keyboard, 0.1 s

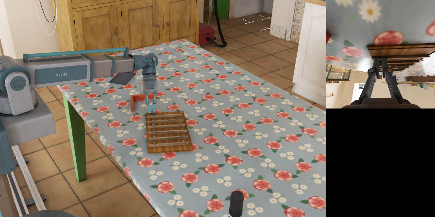R -67 876 1517, 5 79 -61, 100 0 9, 6. Base. Camera 914, -1 50 87, 100 2 0

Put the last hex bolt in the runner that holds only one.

> f1 x1
